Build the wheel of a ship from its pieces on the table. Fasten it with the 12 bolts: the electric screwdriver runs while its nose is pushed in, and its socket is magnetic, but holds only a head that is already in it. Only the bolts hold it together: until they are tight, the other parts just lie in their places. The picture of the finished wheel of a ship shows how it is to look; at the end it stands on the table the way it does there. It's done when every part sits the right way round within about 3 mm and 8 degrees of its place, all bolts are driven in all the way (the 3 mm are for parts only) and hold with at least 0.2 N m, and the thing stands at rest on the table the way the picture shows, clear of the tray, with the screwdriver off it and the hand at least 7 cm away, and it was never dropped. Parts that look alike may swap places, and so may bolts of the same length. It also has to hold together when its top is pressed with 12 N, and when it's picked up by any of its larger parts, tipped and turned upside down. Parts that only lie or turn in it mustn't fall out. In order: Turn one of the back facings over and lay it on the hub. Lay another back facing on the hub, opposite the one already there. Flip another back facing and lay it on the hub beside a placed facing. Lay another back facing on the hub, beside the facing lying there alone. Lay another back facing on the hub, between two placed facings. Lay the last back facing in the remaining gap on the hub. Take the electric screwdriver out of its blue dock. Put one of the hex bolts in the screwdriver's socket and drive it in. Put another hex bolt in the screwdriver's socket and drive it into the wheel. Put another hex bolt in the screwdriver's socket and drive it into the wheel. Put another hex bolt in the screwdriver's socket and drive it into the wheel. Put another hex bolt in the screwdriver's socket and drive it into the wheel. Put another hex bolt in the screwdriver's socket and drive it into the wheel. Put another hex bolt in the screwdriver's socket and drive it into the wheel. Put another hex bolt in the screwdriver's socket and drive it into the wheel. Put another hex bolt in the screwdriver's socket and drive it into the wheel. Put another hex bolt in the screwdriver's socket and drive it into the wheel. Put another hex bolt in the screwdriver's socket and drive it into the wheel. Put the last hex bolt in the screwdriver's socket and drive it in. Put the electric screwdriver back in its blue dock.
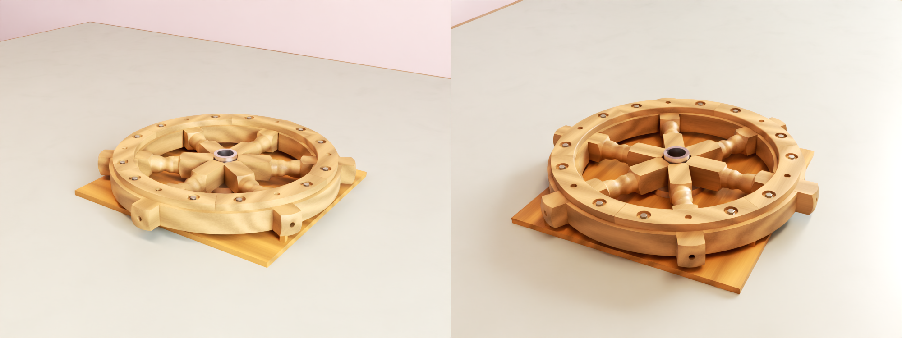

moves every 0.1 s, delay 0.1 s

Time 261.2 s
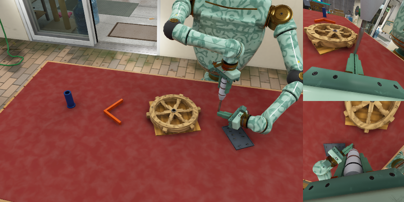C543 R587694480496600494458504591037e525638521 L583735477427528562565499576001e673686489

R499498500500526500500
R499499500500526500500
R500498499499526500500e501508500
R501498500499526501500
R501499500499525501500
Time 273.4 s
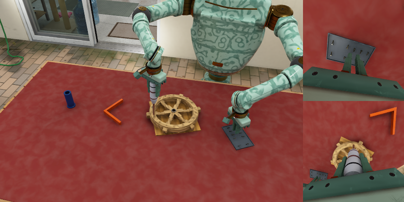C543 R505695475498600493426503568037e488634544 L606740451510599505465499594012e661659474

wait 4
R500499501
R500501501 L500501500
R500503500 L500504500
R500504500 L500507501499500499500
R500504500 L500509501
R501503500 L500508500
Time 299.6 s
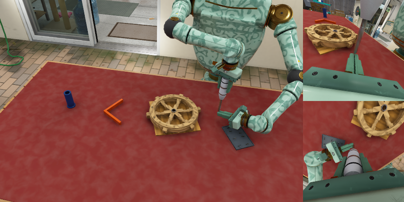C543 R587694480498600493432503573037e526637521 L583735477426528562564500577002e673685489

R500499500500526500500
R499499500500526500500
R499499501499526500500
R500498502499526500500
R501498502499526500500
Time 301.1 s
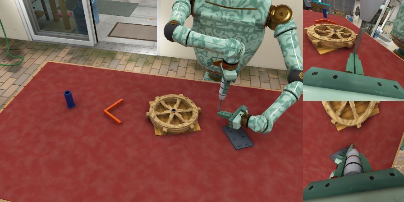C543 R588694479494600496494504600037e526640521 L583735477426527562564500577002e674686489

R500498500500472500500
R500498500500472500500
R500499501499473500500e500499500
R500499501499474500500
R500499501500473500500
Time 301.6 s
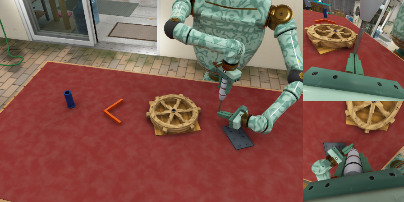C543 R588694480496600493446504584037e526638521 L583735476426527562564500577001e673686489

R500499500500477500500
R500498501500490500500
R500498501500502500500
R501499501
R501499500500502500500
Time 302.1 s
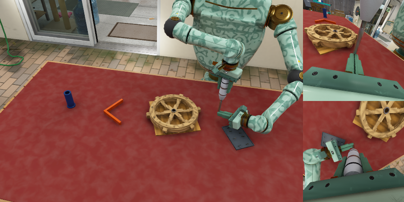C543 R587694481498600493425504566037e526636521 L583735477426527562564500577002e673685489

hold
R500497501
hold
hold
hold
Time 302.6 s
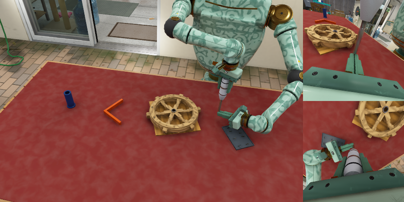C543 R587694480498600493426504567037e526636521 L583735477426527562564500577002e673685489

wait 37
R500499501
hold
L500500501500500500514
L500500501500500500508
hold
hold
hold
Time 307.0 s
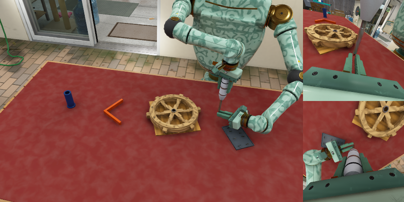C543 R587694480498600493426504568037e526636521 L583735477426527562564500577009e673686489

hold
L500499500
R500496501 L503499498
R499494500 L506499495
R495491499 L509501491498498497500
R489490498 L511502488495495493503
R478490496 L511504486491491487500
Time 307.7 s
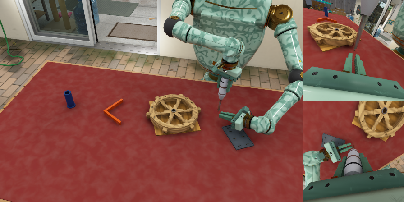C543 R586692480498600493426504567037e525635521 L586736473426531560563499578009e674685488

R467490494 L511505484487486481500
R459492493 L509506483485482474500
R456494493 L508506483485479470500
R454496492 L508505484488477468500
R454497492 L510504485490476467500
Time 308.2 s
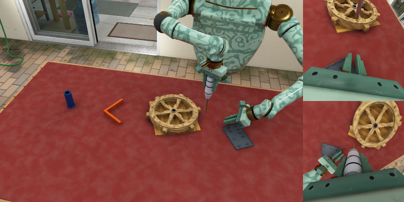C543 R567689477498600493426504567037e514632526 L593740464436572527537498593012e687674486

R453497492 L511503485492476465500
R450498491e478501513 L513503485495476462500
R448499491 L514502486498476463500
R448501491 L512501488500478466500
R450502491 L510500492502483473500
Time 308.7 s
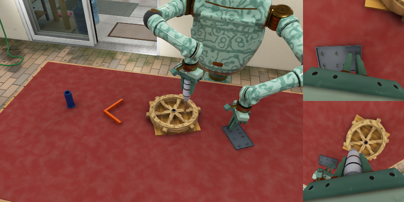C543 R540689472499600493426504567037e502632532 L601741457487599501494498600012e675660476

R451505491 L507499497503488481500
R455507491 L504499499502493489500
R461508492 L502500501
R470506494
R480504497
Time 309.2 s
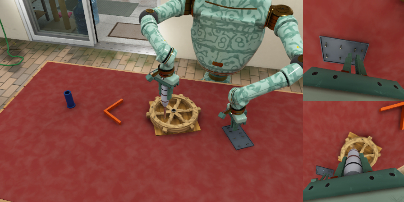C543 R516693467498600493426504567037e497633536 L604740455511599504478499598012e660656474

R489501499
R496500500
hold
hold
hold
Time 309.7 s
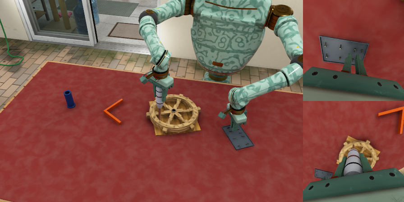C543 R512695466498600493426503568037e497634536 L604740455511599504478499598012e660656474

hold
hold
hold
hold
hold
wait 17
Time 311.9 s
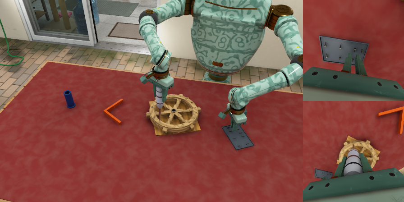C543 R512695466498600493426503568037e497634536 L604740455511599504478499598012e660656474

hold
hold
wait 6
R501500500 L500501500
R501503499 L500503500
R501504500 L500506501
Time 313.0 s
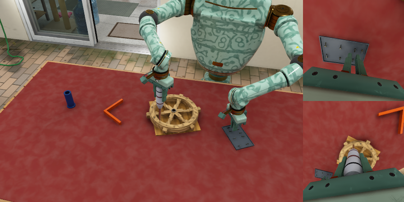C543 R512695466498600493426503568037e497635536 L604741455511599504478499598012e660657474

R500504500 L500508502
R500504501 L500508502499500500500
R500503501 L500507501
R502501500 L500506500
L500505500
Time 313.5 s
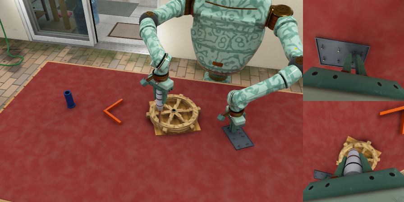C543 R512698466498600493426503568037e497636536 L604745455511599503478499598012e659659474

R501498502 L500503501
R499498503 L500501501
R498498501 L500501501
R498499499 L500501501500500500488
R501499498
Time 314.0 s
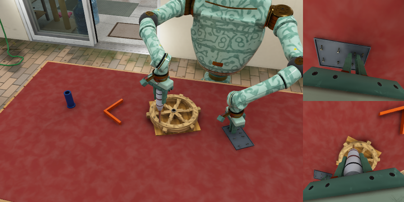C543 R512698466498600493426504567037e497636536 L604746455511599503478500598012e659660475

R503499498
R503498500
R502498503
R499498504499500500500
R497498502
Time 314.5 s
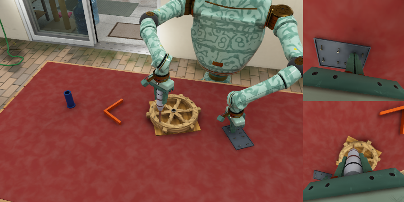C543 R513698466497600493426503568037e497637536 L604746455511599503478500598002e659660475

R497498499
R499498497
R501498498
R502498501
R501499502
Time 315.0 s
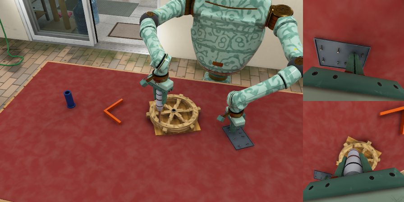C543 R512698466498600493426503568037e497637536 L604746455511599503478500598002e659660475

hold
hold
hold
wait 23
R500499500 L501500501
R500500500 L501498501
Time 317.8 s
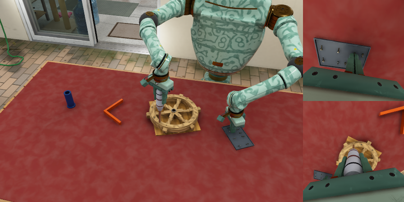C543 R512699466498600492426504567037e497637536 L604746455511599503478500598002e659660475

R500501500 L500495501500502502500
R501501501 L497492502499504506500
R501501501 L494491505498507512500
R500502500 L491491508498512519500
R500503500 L487492511499518527500
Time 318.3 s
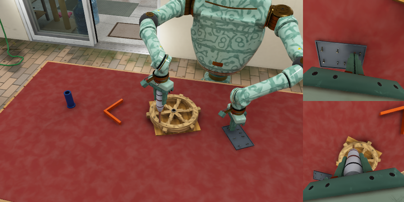C543 R512700466498600492426503568037e497637536 L602743457499600501486499599002e664659474

R500504500 L483493515501522534500
L482494518503524538500
R500503500 L483493519506524539500
R500503500 L485492519509523537500
L486491518512523535500
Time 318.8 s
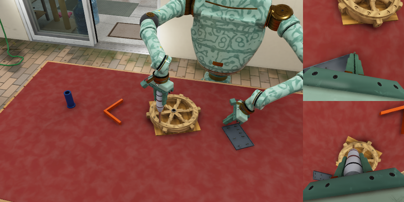C543 R512700466498600493426503568037e497638536 L591741465444581518528498596002e684667482

L487491518514522534500
L489491518516520531500
R500503500 L491491516515517525500
L494492512512513518500
L496494508508508511500
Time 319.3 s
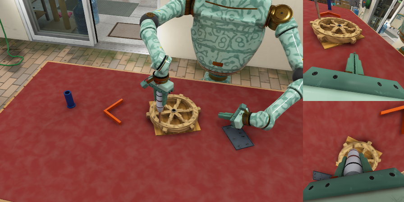C543 R512700466498600493426503568037e497638536 L584736475426535557561499579002e678682488

R500503500 L498497504504504505500
L500499502
L500500501500500500500
L500500500
R500503500
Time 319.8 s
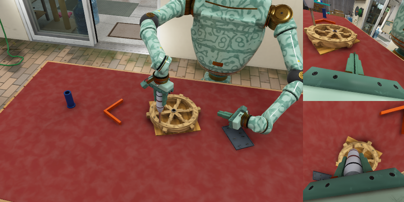C543 R512701466498600493426503568037e497638536 L583735476427527563565499576002e672685488

L500499500
hold
hold
hold
R500503500
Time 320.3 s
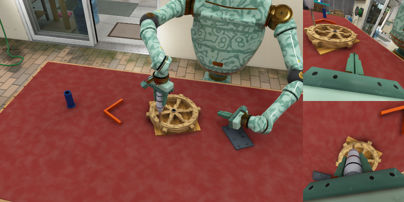C543 R512701466498600493426503568037e497638536 L583735476427527563565499576002e673685488

hold
hold
R499503500
hold
hold
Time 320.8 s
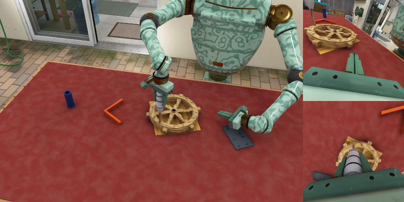C543 R512701466498600493426503567037e497638536 L583735476427527562565499576002e673685488

R500503500
hold
hold
R500503500
hold
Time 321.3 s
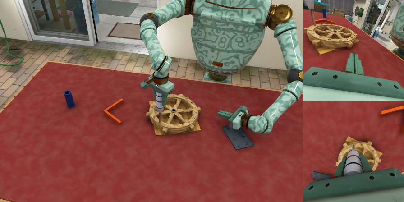C543 R512701466498600493426503568037e497638536 L583735476427527562565499576002e673685488

R500503500
R500503500
hold
hold
hold
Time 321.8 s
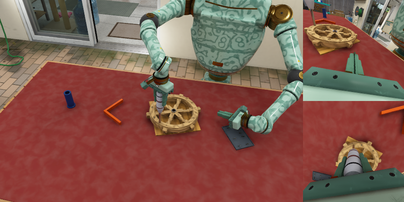C543 R512701466498600493426503568037e497638536 L583735476427527562565499576002e673685488

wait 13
R500501500500498500500
R500498501500497500500
R500494501499497500500
R500493502499498500500
R500493501
hold
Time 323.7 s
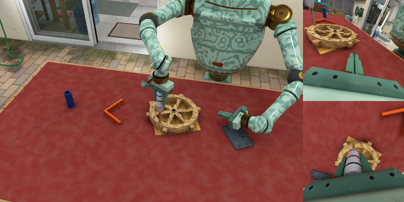C543 R512700466498600492424504565037e497637536 L583735476427527563565499576002e673685488

hold
hold
hold
R501498501
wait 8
R500496501
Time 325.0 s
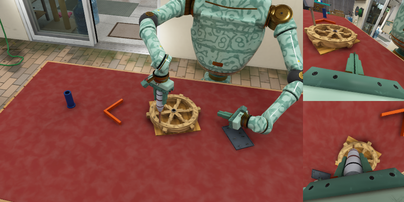C543 R512699466498600492424504565037e497637536 L583735476427527563565499576002e673685488

R502493501
R508490502
R516489504
R525489506
R534490509501500500500
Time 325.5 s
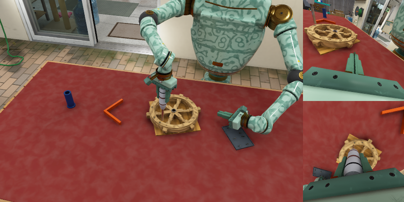C543 R517696467498600492424504565037e497635536 L583735476427527563565499576002e673685488

R542492511e506499496
R547493512500501500500
R548495512
R547495512
R547496512
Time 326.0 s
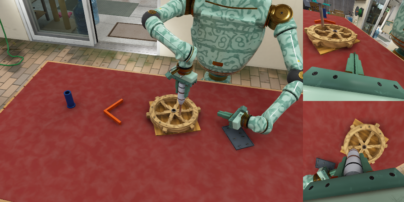C543 R540693472498600492424503565037e500634534 L583735476427527563565499576002e672685488

R548496511500501499500
R548495511
R548494511501501500500
R548494512
R547495511
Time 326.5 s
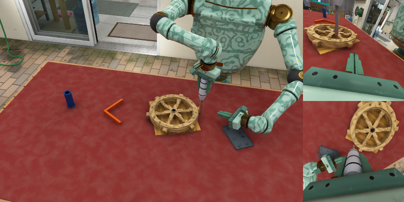C543 R568691478498600494425503567037e513633526 L583735476427527563565499576002e672685488

R543496510
R537496509499501499500e522504491
R527496507
R517498505
R508498503500500500500
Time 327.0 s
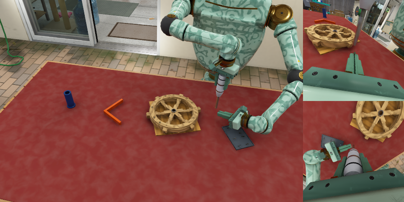C543 R584690482498600493426504567037e522634522 L583735476427527563565499576002e672685488

hold
hold
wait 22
R501498500
R502500499
R503501499
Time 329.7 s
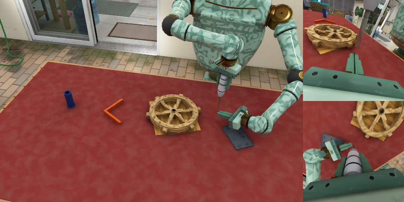C543 R586690482498600493426503567037e524634522 L583735476427527563565499576002e672685488

R503503498
R504504497
R504504497
R503502498
R501502499
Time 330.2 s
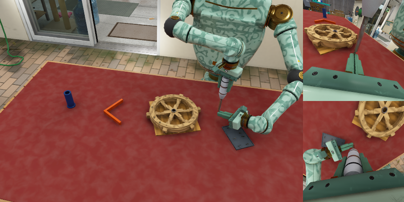C543 R587693480498600493426503567037e526635521 L583735476427527563565499576002e672685488

R501502500
R501502501
R500501501500502500500
R500500500500511500500
R500499500500521500500
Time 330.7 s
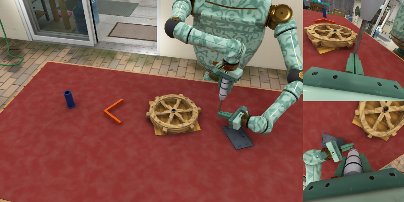C543 R588694480498600493428504569037e527636521 L583735476427527562565499576002e672685488

R501499500500526500500
R501499501500526499500
R500499502500526499500
R500499502500526499500
R499499501500526500500e499509500
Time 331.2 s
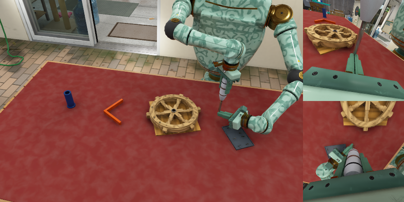C543 R588694479495600494467504594037e527638521 L583735476427527563565499576001e672685488

R499499500500526500500
R500499499500526500500
R501498499500526500500
R501498501500525500500
R501498502499520500500
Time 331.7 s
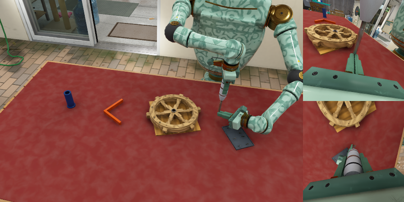C543 R588694477493600498515503599037e527642521 L583735476427527563565499576002e673685488

R500498501499501500500
R499499500500483500500
R499499499500474499500
R500499500500473500500
R501498500499473500500
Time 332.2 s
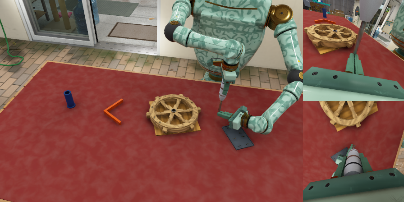C543 R588694478495600497500503600037e526641521 L583735476427527562565499576002e673685488

R501498501499472500500
R501498501499472500500e500498500
R500498501500472500500
R500499500500473500500
R500499500500473500500
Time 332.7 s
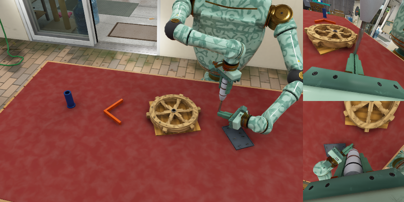C543 R588694479496600494451503587037e527639521 L583735476427527562565499576001e673685488

R500498501500473500500
R500498501499476500500
R500498501500489500500
R500499501500501500500
R500499501500504500500
